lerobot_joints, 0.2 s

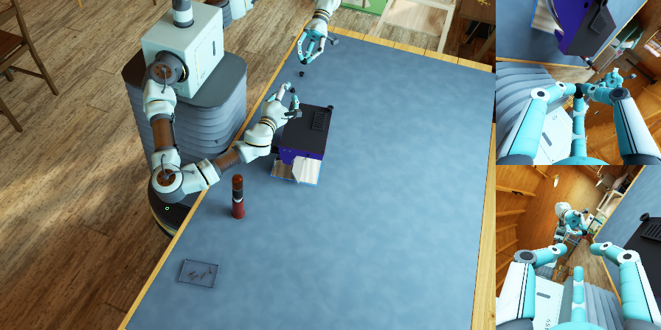R joints 66 59 -63 117 -34 41 -82, 430 -72 1105, 2 100 0, 0 0 -100, 42, tips 0 -29 146, 25 14 146, -25 15 147. L joints 98 66 -87 113 -59 69 -4, 420 158 1073, -2 -84 -54, 93 -22 30, 11, tips 0 14 145, 11 -7 145, -12 -7 145. Torso joints 308. Base. Camera 713 -1063 2034, -24 57 -79, 92 40 1
{"right_j1.pos": 66.1, "right_j2.pos": 58.8, "right_j3.pos": -63.2, "right_j4.pos": 117.3, "right_j5.pos": -34.2, "right_j6.pos": 41.2, "right_j7.pos": -81.7, "right_grip.pos": 29, "right_thumb_x.pos": 0.0, "right_thumb_y.pos": -28.9, "right_thumb_z.pos": 146.3, "right_index_x.pos": 24.9, "right_index_y.pos": 14.5, "right_index_z.pos": 146.5, "right_middle_x.pos": -25.1, "right_middle_y.pos": 14.8, "right_middle_z.pos": 146.6, "left_j1.pos": 98.0, "left_j2.pos": 66.1, "left_j3.pos": -86.7, "left_j4.pos": 112.9, "left_j5.pos": -59.0, "left_j6.pos": 69.0, "left_j7.pos": -3.8, "left_grip.pos": 8, "left_thumb_x.pos": 0.0, "left_thumb_y.pos": 13.7, "left_thumb_z.pos": 145.1, "left_index_x.pos": 11.2, "left_index_y.pos": -6.5, "left_index_z.pos": 145.0, "left_middle_x.pos": -12.4, "left_middle_y.pos": -7.1, "left_middle_z.pos": 144.7, "t1.pos": 308.2, "forward.pos": 0.0, "left.pos": 0.0, "turn_left.pos": 0.0}

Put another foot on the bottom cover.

{"right_j1.pos": 66.1, "right_j2.pos": 58.8, "right_j3.pos": -63.2, "right_j4.pos": 117.3, "right_j5.pos": -34.2, "right_j6.pos": 41.2, "right_j7.pos": -81.7, "right_grip.pos": 30, "right_thumb_x.pos": 0.0, "right_thumb_y.pos": -29.2, "right_thumb_z.pos": 146.3, "right_index_x.pos": 25.8, "right_index_y.pos": 14.7, "right_index_z.pos": 147.0, "right_middle_x.pos": -25.8, "right_middle_y.pos": 14.6, "right_middle_z.pos": 147.0, "left_j1.pos": 93.4, "left_j2.pos": 60.3, "left_j3.pos": -81.9, "left_j4.pos": 113.3, "left_j5.pos": -53.0, "left_j6.pos": 58.2, "left_j7.pos": -5.5, "left_grip.pos": 0, "left_thumb_x.pos": 0.0, "left_thumb_y.pos": 8.8, "left_thumb_z.pos": 142.5, "left_index_x.pos": 4.3, "left_index_y.pos": -3.3, "left_index_z.pos": 141.8, "left_middle_x.pos": -5.1, "left_middle_y.pos": -2.7, "left_middle_z.pos": 140.8, "t1.pos": 308.2, "forward.pos": -0.1, "left.pos": 0.0, "turn_left.pos": 0.0}
